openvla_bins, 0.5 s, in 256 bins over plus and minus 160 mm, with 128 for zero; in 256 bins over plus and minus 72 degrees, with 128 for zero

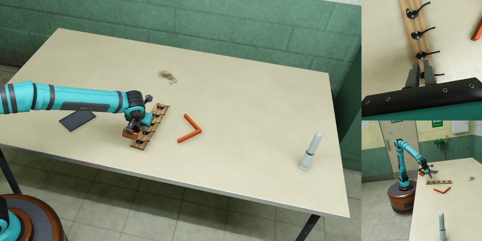R -170 27 1545, 7 42 91, 94 28 -20, 12. Base. Camera 1199, 5 -71 -71

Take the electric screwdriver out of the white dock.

128 128 128 128 128 128 27 128 127 128
